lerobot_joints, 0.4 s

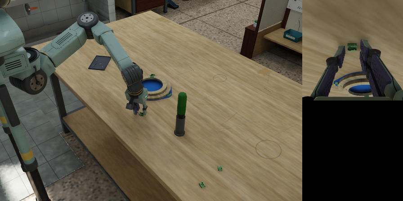R joints -18 108 96 119 89 86 51, 605 -248 34, 24 13 -96, -47 88 0, 30. Torso joints 579. Base. Camera -6 -1103 927, 48 62 -62, 79 -62 0
{"j1.pos": -18.1, "j2.pos": 108.2, "j3.pos": 95.8, "j4.pos": 119.0, "j5.pos": 89.4, "j6.pos": 86.4, "j7.pos": 51.3, "grip.pos": 25, "t1.pos": 579.1, "forward.pos": 0.0, "left.pos": 0.0, "turn_left.pos": 0.0}

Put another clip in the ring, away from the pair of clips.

{"j1.pos": -23.2, "j2.pos": 101.0, "j3.pos": 92.0, "j4.pos": 113.9, "j5.pos": 81.4, "j6.pos": 84.0, "j7.pos": 61.9, "grip.pos": 25, "t1.pos": 580.2, "forward.pos": 0.0, "left.pos": 0.0, "turn_left.pos": 0.0}
